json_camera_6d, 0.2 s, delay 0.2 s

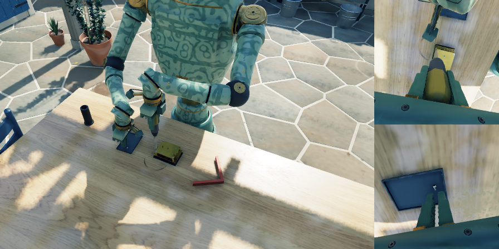R -284 85 1210, -14 65 74, -32 68 -66, 7. L -129 -5 1048, -5 68 73, 40 -65 64, 31. Base. Camera 983, 3 -69 -72
{"right": {"position": [-0.284, 0.085, 1.210], "rotation": [0.938, 0.328, -0.109, -0.315, 0.682, -0.660], "gripper": 0.007}, "left": {"position": [-0.129, -0.005, 1.048], "rotation": [-0.914, -0.324, 0.246, 0.404, -0.653, 0.640], "gripper": 0.031}, "base": [0.000, 0.000, 0.000]}

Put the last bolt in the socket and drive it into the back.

{"right": {"position": [-0.284, 0.086, 1.213], "rotation": [0.939, 0.326, -0.110, -0.314, 0.681, -0.662], "gripper": 0.009}, "left": {"position": [-0.129, -0.005, 1.047], "rotation": [-0.914, -0.324, 0.246, 0.404, -0.653, 0.640], "gripper": 0.000}, "base": [0.000, 0.000, 0.000]}
